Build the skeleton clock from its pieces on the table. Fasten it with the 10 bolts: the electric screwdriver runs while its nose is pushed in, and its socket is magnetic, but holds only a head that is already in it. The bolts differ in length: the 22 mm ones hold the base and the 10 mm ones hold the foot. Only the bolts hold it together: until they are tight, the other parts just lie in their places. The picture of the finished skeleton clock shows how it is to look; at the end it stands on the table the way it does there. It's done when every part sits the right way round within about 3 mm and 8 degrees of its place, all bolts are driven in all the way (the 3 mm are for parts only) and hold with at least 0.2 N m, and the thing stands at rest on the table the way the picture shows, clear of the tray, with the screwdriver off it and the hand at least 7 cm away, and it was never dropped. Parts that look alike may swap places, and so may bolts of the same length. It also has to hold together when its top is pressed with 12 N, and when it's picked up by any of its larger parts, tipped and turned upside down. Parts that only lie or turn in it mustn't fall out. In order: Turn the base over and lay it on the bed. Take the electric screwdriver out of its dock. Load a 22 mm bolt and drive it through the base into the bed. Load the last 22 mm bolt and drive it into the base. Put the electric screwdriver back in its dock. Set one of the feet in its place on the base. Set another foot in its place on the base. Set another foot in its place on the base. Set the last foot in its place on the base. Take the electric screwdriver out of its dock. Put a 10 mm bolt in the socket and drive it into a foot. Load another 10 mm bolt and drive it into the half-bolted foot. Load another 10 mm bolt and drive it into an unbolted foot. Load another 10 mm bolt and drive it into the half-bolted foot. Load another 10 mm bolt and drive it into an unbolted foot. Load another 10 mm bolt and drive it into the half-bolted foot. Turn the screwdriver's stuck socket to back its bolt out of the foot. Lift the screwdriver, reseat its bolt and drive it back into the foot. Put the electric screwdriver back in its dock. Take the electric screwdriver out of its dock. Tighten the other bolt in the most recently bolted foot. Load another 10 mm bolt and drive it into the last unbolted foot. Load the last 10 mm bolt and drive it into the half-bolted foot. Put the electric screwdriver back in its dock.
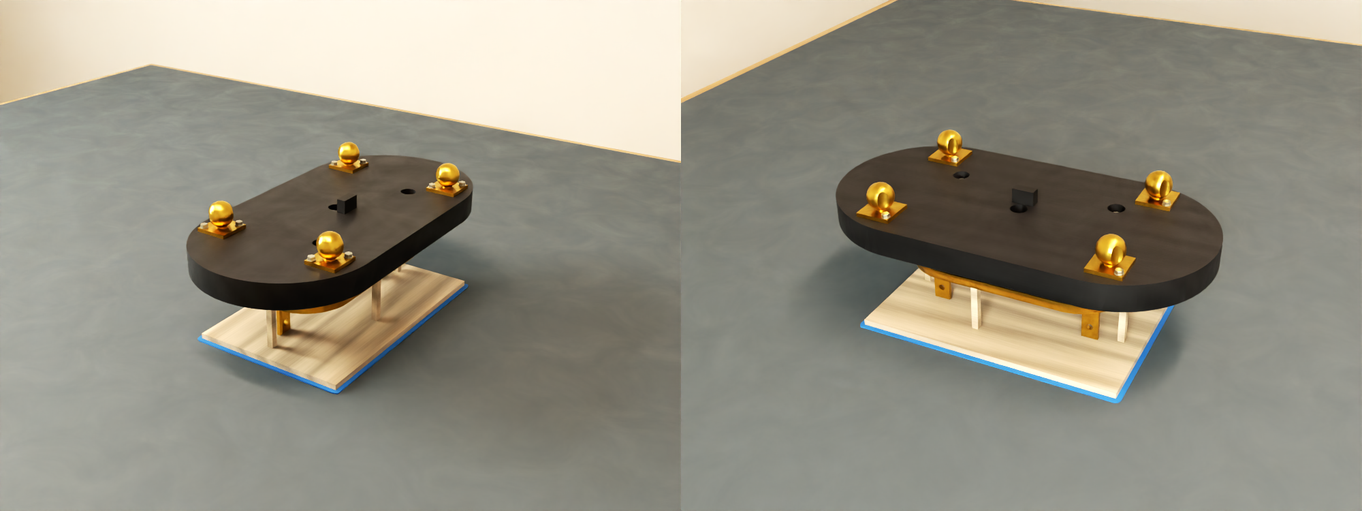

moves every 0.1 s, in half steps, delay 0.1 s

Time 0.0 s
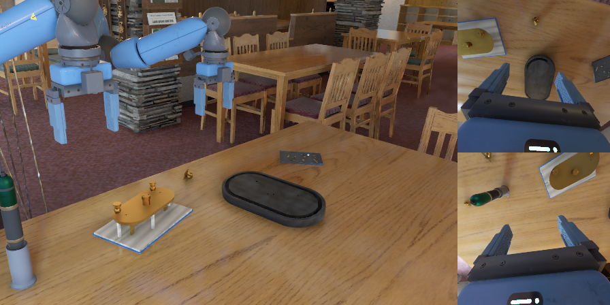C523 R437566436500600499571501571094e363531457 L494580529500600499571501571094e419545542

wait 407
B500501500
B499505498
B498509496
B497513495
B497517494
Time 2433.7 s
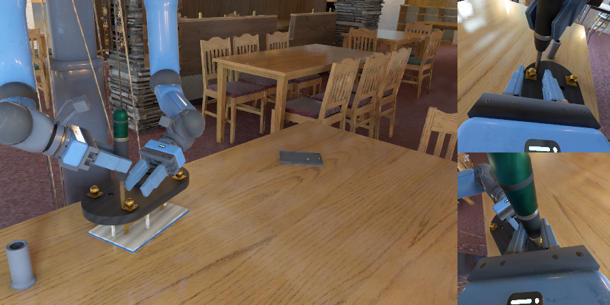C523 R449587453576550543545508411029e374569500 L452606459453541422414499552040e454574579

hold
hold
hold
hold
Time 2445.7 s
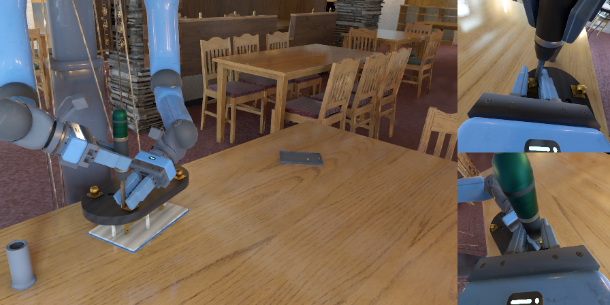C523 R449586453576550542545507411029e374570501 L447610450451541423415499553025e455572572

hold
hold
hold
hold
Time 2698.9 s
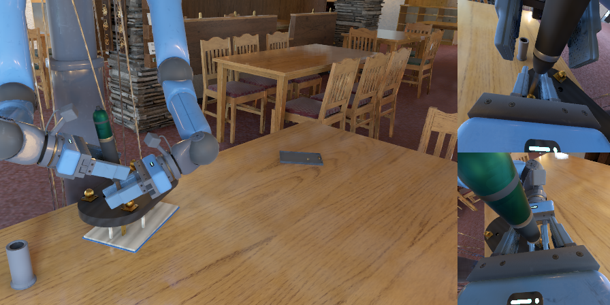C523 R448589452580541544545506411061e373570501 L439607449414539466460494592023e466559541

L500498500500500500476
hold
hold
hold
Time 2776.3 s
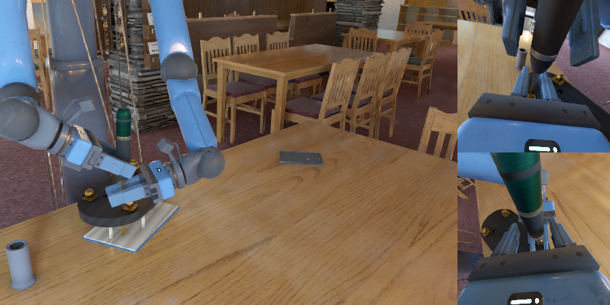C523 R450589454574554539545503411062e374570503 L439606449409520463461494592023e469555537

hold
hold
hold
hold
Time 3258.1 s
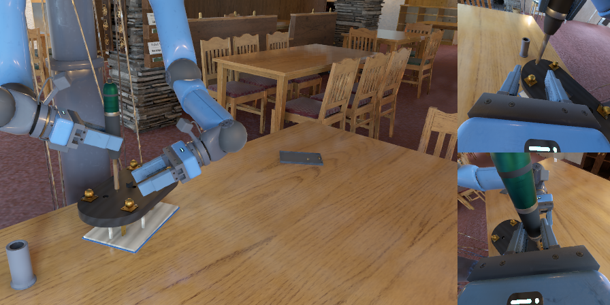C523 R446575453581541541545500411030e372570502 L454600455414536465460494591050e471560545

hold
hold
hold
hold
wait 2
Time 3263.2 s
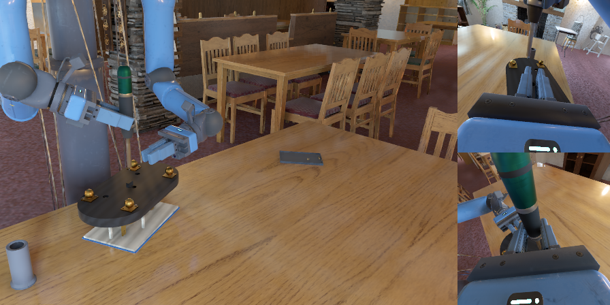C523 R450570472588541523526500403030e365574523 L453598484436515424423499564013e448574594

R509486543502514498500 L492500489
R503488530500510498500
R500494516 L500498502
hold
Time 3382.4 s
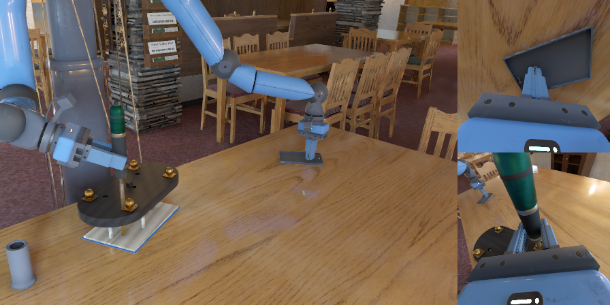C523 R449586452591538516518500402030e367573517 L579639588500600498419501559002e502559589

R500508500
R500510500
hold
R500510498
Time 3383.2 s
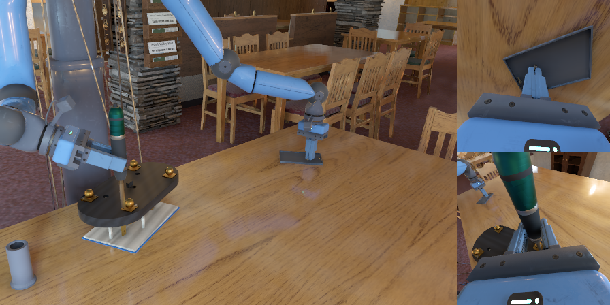C523 R449587452591538516518500402030e367573517 L579639588500600498419501559002e502559589

hold
hold
R502512498
hold
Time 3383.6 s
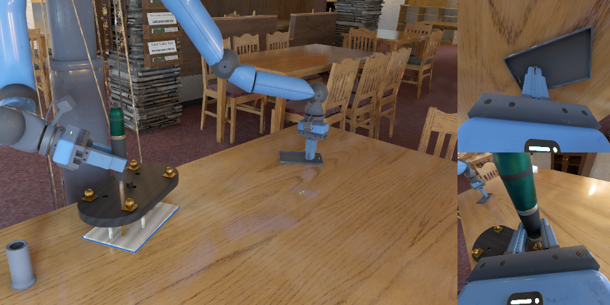C523 R449587453591538516518500402030e367573517 L579639588500600498419501559002e502559589

R500514500
hold
R502512500
R502512498
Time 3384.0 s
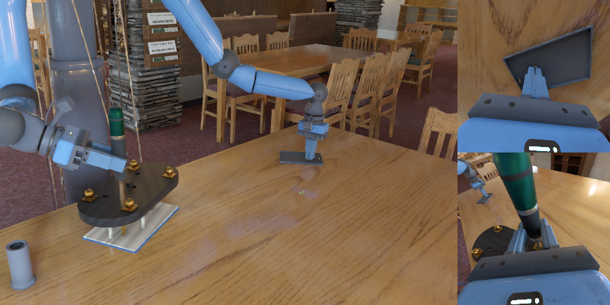C523 R449587453591537516518499402030e367573517 L579639588500600498419501559002e502559589

hold
hold
R502514500
hold
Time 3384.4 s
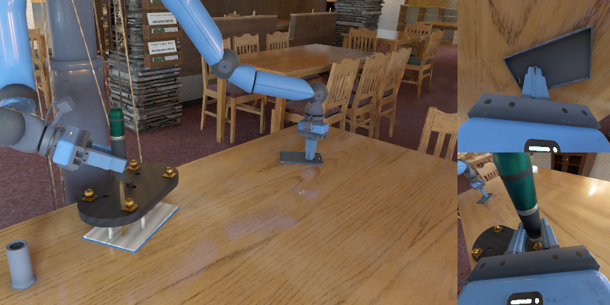C523 R449587452591538516518500402030e367573517 L579639588500600498419501559002e502559589

hold
R502512498
hold
hold
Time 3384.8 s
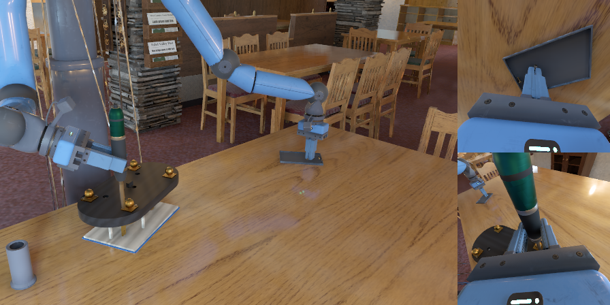C523 R449587453591538516518500402030e367573517 L579639588500600498419501559002e502559589

R502512500
hold
hold
hold
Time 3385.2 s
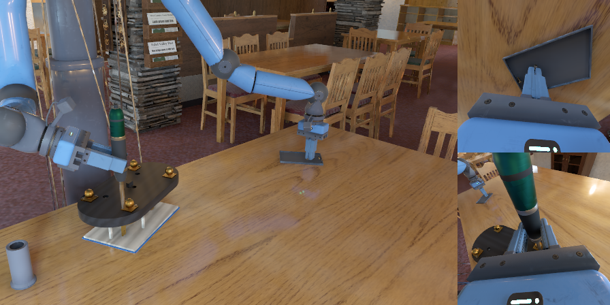C523 R449587453591538516518500402030e367573517 L579639588500600498419501559002e502559589

R502512498
hold
R500514500
hold
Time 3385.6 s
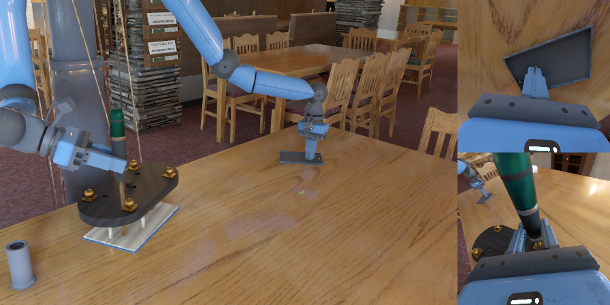C523 R449587452591538516518500402030e367573517 L579639588500600498419501559002e501559589

hold
R502512498
hold
hold
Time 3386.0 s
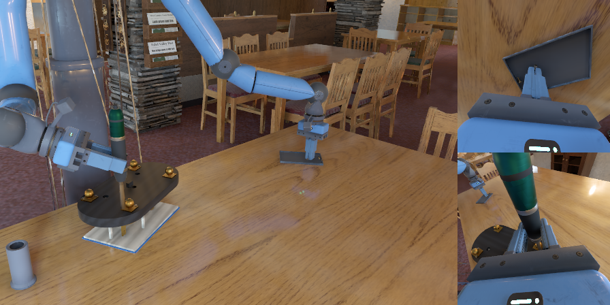C523 R449588453591537516518500402030e367573517 L579639588500600498419501559002e501559589

R502514500
hold
hold
hold
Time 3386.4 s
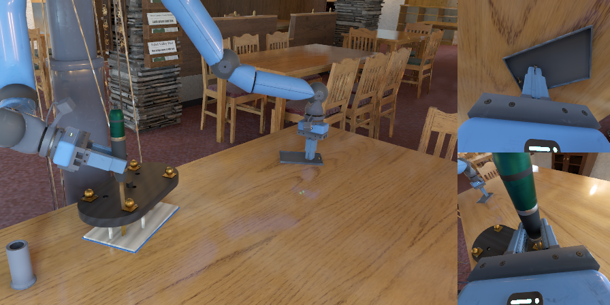C523 R449588452591538517518500402030e367573517 L579639588500600498419501559002e501559589

hold
hold
hold
hold
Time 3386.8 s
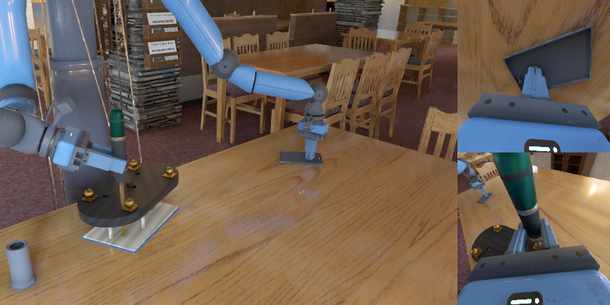C523 R449588453591538516518500402030e367573517 L579639588500600498419501559002e501559589

hold
hold
hold
hold
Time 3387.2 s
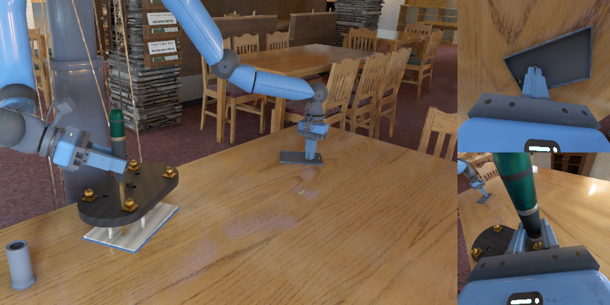C523 R449588453591538516518500402030e367573517 L579639588500600498419501559002e501559589

hold
hold
hold
hold
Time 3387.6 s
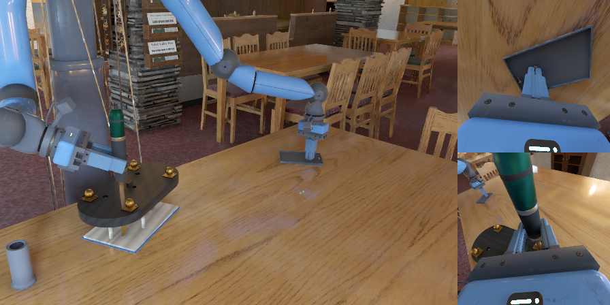C523 R449588453591538516518500402030e367573517 L579639588500600498419501559002e501559589

hold
hold
hold
hold
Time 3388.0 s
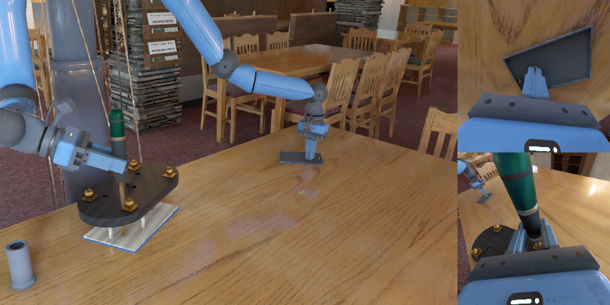C523 R449588453591538516518500402030e367573517 L579639588500600498419501559002e501559589

hold
hold
hold
hold
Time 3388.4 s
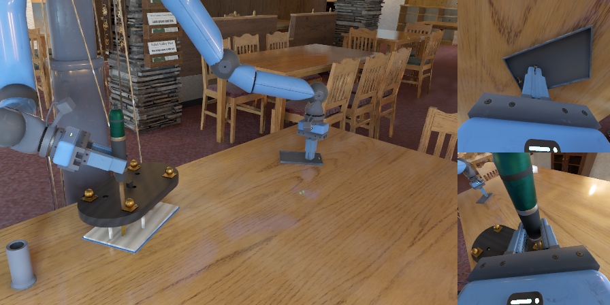C523 R449588453591538516518500402030e367573517 L579639588500600498419501559002e501559589

hold
hold
hold
hold
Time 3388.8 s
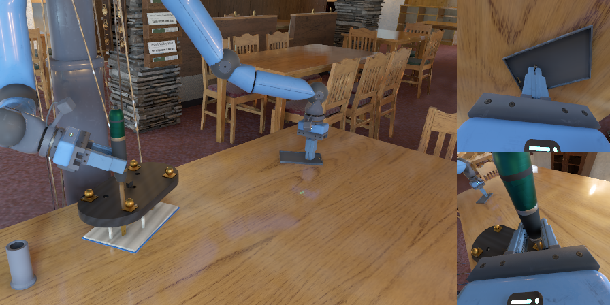C523 R449588453591538516518500402030e367573517 L579639588500600498419501559002e501559589

hold
hold
hold
hold
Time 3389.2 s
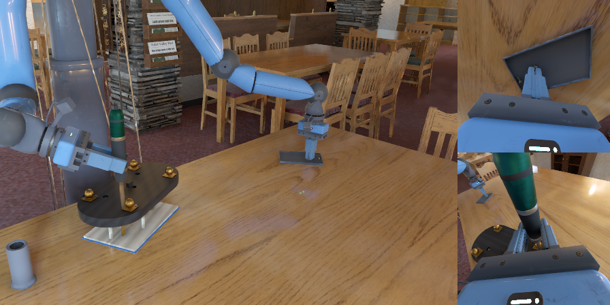C523 R449588453591538516518500402030e367573517 L579639588500600498419501559002e501559589

hold
hold
hold
hold
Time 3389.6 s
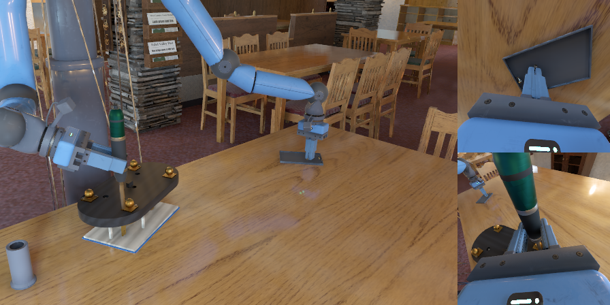C523 R449588453591538516518500402030e367573517 L579639588500600498419501559002e501559589

hold
hold
hold
hold
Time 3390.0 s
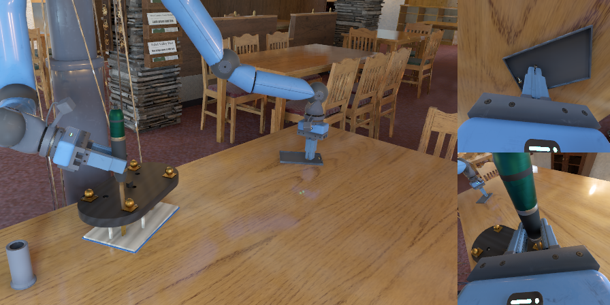C523 R449588453591538516518500402030e367573517 L579639588500600498419501559002e501559589

hold
hold
hold
hold
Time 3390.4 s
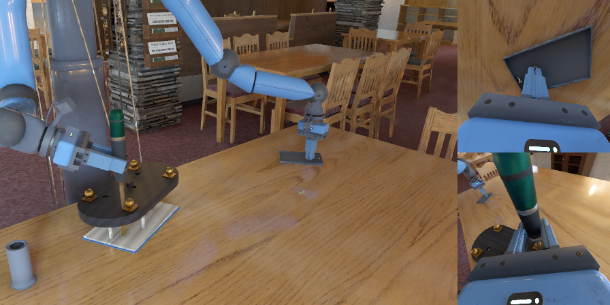C523 R449588453591538516518500402030e367573517 L579639588500600498419501559002e501559589

hold
hold
hold
hold
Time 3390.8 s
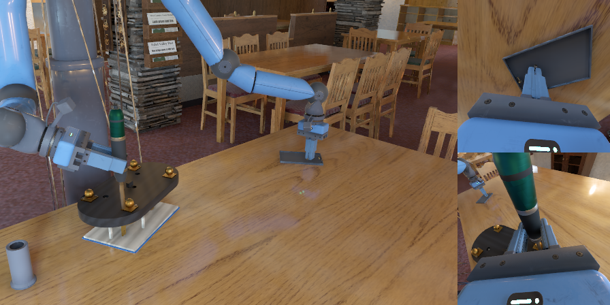C523 R449588453591538516518500402030e367573517 L579639588500600498419501559002e501559589

hold
hold
hold
hold
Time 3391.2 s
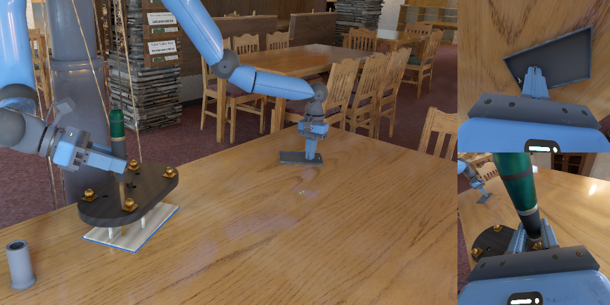C523 R449588453591538516518500402030e367573517 L579639588500600498419501559002e501559589

hold
hold
hold
hold
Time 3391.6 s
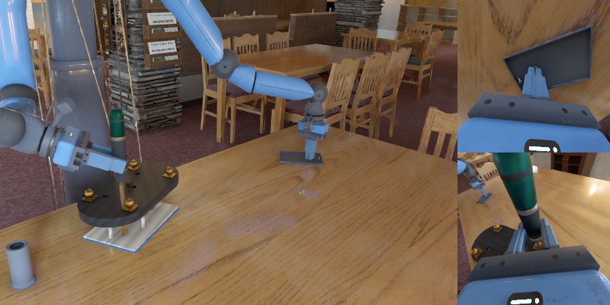C523 R449588453591538516518500402030e367573517 L579639588500600498419501559002e501559589

R502512498
R502508498
R502502500
R500496500
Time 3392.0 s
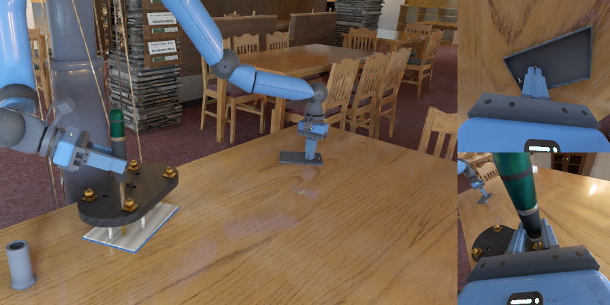C523 R449588452591538516518500402030e367573517 L579639588500600498419501559002e501559589

R500494498
R500494498
R500494498
R500490498
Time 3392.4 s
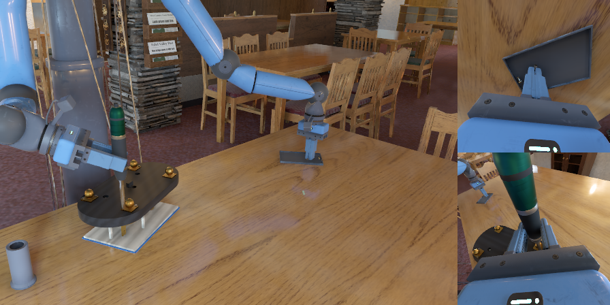C523 R449587452591538516518500402030e367574517 L579639588500600498419501559002e501559589

R500488500 L500504500500502500500
R500488500
hold
hold
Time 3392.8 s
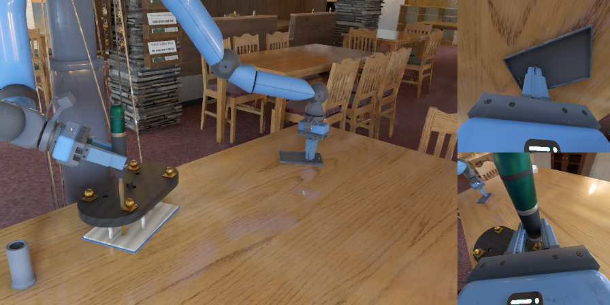C523 R449585452591539516517500402030e367573516 L579639588500600499420501559002e502559589

hold
hold
hold
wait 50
R500488500
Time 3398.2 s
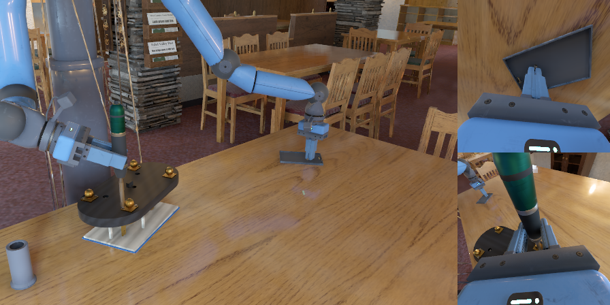C523 R449585452591539516518500402030e367573516 L579639588500600499420501559002e502559589

R500476502
R496466501
R491462497
R471476480500502498500
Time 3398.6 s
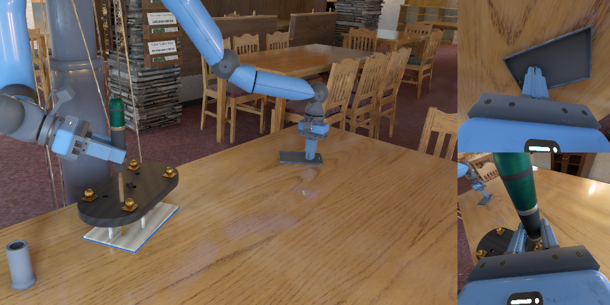C523 R449581452591539516517500402030e367573516 L579639588500600499420501559002e502559589

R444498464500504500500
R428512452500504500500
R423516449500504500500
R423520447500506500500
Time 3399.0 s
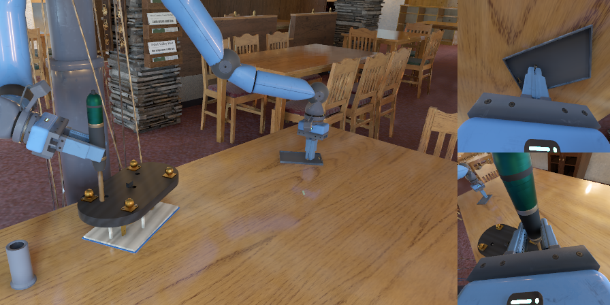C523 R438579445591538514515500401030e366573513 L579639588500600499420501559002e502559589

R423520447500506500500
R423518449500504502500
R426514451500504502500
R430514450500506500500
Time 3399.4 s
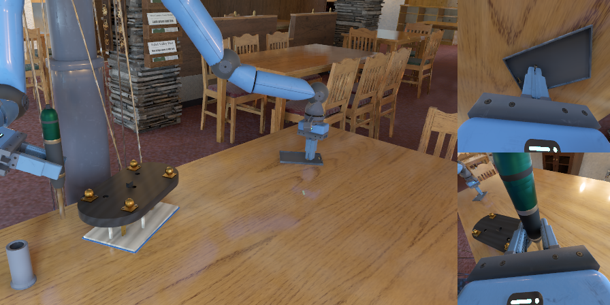C523 R421584434592538511512500401030e363572507 L579639588500600499420501559002e502559589

R436512451500506500500
R452508461
R466504475500502502500
R482502489
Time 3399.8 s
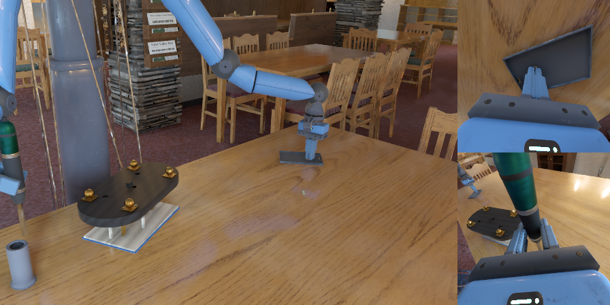C523 R407586424592538508508500400030e360569499 L579639588500600499420501559002e502559589

hold
hold
hold
hold
hold
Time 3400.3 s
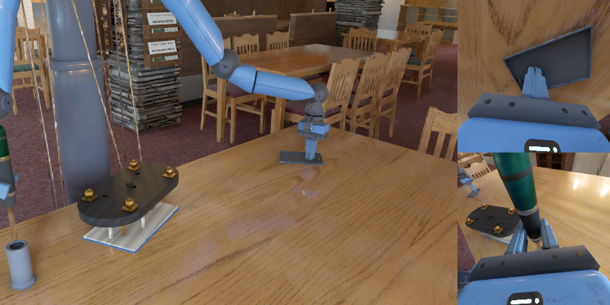C523 R404587422592539507508500400030e359569497 L579639588500600499420501559002e502559589

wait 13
R500504500
R502520500
R502534500
R498544500
R496550501
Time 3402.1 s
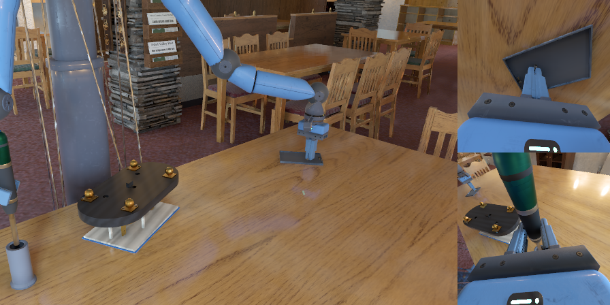C523 R405591422592539507508500400030e359569497 L579639588500600499420501559002e502559589

R498554500
R500552500
R500544500
R500534500
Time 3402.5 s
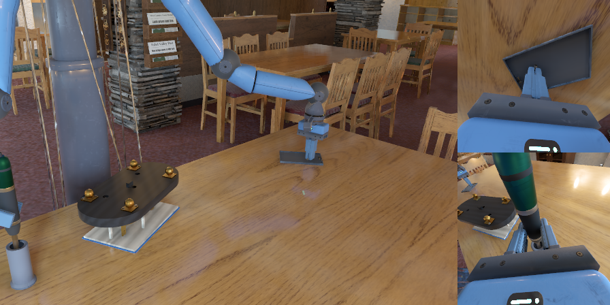C523 R404603422592539507508500400030e359569496 L579639588500600499420501559002e502559589

R498522500
R498514500
R500512500
R500510500
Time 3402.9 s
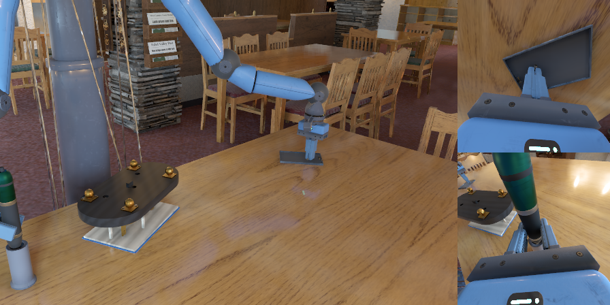C523 R404609422592539507508500400030e359568495 L579639588500600499420501559002e502559589

hold
R500500500
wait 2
R500500500498500500522
hold
